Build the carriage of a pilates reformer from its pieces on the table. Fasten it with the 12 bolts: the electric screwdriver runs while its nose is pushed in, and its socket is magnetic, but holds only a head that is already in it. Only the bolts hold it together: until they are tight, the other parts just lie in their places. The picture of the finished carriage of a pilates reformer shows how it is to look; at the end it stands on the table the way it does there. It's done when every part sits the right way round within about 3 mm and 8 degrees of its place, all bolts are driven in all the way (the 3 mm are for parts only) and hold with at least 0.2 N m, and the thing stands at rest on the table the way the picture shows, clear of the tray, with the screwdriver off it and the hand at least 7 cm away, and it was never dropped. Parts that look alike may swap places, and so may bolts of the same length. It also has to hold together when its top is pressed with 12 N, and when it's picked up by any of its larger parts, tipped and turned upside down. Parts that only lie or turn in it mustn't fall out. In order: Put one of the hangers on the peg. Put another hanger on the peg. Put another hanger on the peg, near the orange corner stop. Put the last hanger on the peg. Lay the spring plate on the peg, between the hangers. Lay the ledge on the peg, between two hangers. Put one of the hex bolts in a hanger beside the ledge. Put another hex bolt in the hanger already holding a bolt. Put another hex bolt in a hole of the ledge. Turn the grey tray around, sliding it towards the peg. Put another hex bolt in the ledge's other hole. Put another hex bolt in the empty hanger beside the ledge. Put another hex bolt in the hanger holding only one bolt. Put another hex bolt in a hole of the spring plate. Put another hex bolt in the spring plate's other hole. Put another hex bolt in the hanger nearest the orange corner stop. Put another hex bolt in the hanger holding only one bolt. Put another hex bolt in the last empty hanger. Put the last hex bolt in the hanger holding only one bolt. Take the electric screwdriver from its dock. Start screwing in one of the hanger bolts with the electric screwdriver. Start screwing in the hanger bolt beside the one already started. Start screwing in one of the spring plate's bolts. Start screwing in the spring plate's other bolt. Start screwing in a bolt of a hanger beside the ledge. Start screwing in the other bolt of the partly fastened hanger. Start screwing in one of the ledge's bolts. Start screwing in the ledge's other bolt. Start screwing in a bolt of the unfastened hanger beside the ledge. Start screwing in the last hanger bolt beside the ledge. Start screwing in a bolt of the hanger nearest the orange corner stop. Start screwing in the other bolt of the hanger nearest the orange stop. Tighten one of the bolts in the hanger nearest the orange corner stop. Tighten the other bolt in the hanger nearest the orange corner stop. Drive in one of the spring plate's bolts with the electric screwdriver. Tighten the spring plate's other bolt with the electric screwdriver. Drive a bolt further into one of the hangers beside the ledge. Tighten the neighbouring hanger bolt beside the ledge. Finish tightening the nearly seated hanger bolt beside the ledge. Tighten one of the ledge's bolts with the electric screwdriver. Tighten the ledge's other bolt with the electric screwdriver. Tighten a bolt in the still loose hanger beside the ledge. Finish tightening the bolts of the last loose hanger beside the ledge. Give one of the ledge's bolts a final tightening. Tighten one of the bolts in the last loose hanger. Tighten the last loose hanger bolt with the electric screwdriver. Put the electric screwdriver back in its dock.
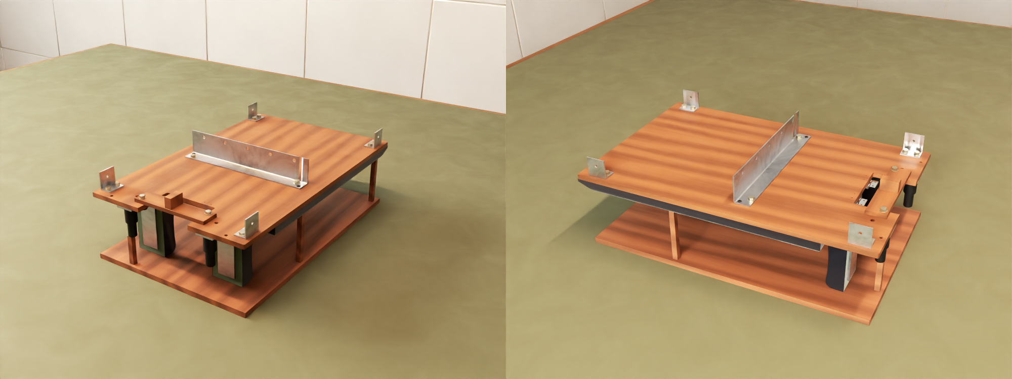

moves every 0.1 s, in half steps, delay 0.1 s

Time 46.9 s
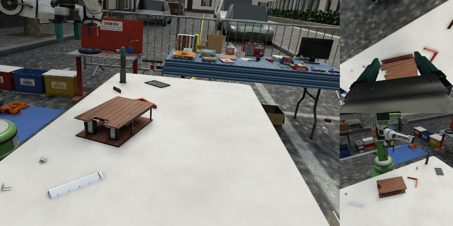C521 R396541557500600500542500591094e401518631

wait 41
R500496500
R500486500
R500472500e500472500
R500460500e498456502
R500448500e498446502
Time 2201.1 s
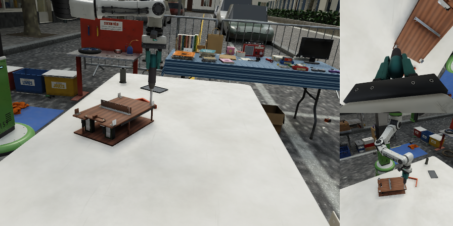C521 R486561543500600495402499479032e406503526

R500496500500502498500
hold
R502498500500502498500
hold
hold
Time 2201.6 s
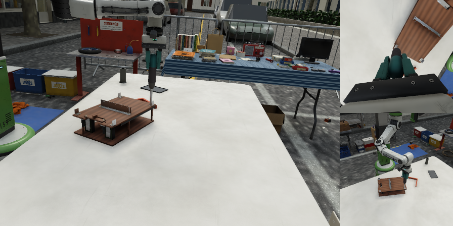C521 R486561543500600495402499480032e406503526

hold
R500500500
hold
hold
hold
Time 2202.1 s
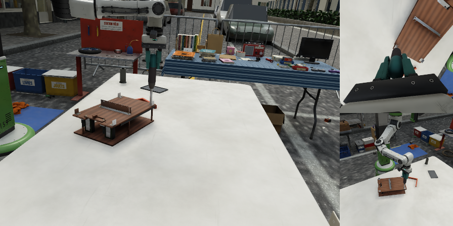C521 R486561543500600496402499480032e406503526

hold
R502500500500502498500
R502504502
R500508502500502498500
R500510502
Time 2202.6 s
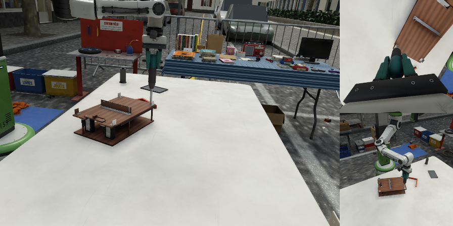C521 R486562543500600495402499482032e406503526

R500508500502502498500
R500504500
R500496502500502498500
R500492502500502498500
R500494500
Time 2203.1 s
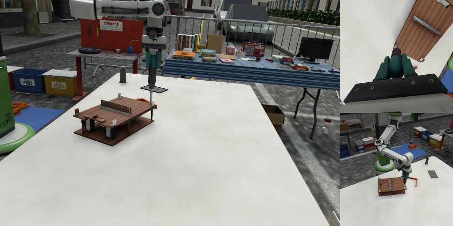C521 R486562543500600495401500483032e406503526

R500494500502502498500
hold
R500494502500502498500
R500496502500502498500
R500496500
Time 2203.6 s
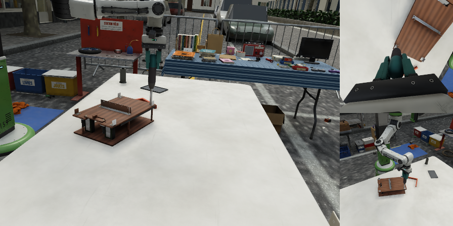C521 R486561543500600495401500485032e406503526

hold
hold
hold
hold
hold
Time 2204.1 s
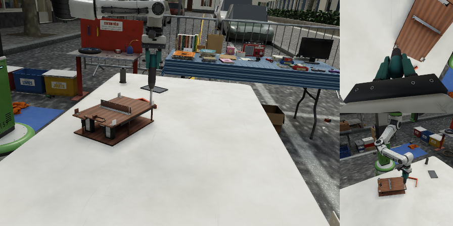C521 R486561543500600495401500485032e405503526

hold
hold
R500498500500502498500
R500500500
R500506500
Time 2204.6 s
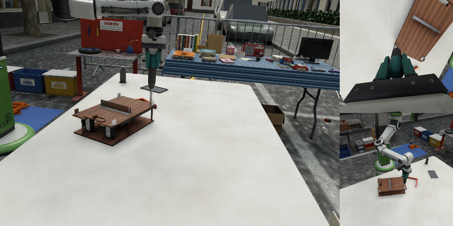C521 R486561543500600495401500486032e405503526

R502510500500502498500
R502510500
R502508500500502498500
R502502500500502498500
R502494502500502498500
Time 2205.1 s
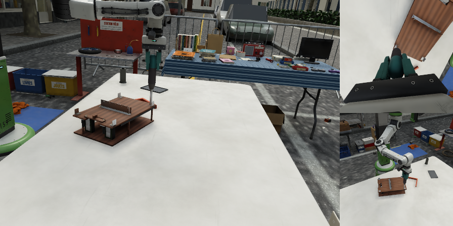C521 R486562543500600496401499488032e406504526

R502494502500502498500
hold
R500496500500502498500
hold
R500498500501502496500
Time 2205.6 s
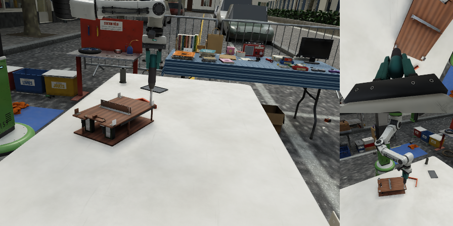C521 R486561543500600495401499489032e406503526

hold
R502498500500502498500
hold
hold
R500500500
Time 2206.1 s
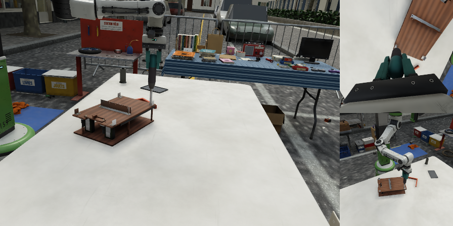C521 R486561543500600495400499491032e406503526

hold
hold
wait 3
R500504502500502498500
R502508500
R502510500500502498500
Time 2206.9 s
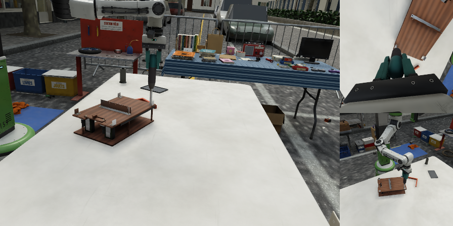C521 R486561543500600495400499491032e406503526

R502510500
R500498500500500500500
hold
R500500500500500498500
hold
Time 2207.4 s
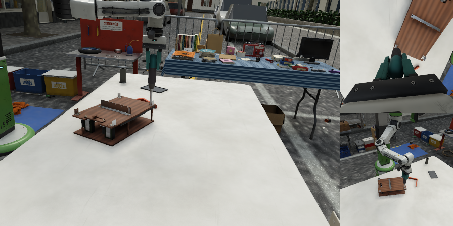C521 R486562543499600495400499491032e406503526

hold
hold
hold
hold
R500498500500498498500
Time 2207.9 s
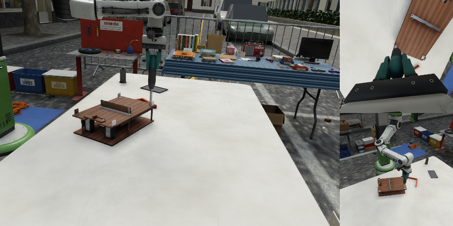C521 R486562543500600495400499491032e406504526

R500498500500492498500
R500496500500490500500
R500492500
R500488500
R500486500
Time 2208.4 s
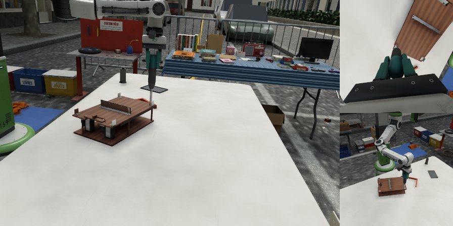C521 R486561543500600495401499486032e406503526

R500486500
hold
hold
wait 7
R500496500
R500500502
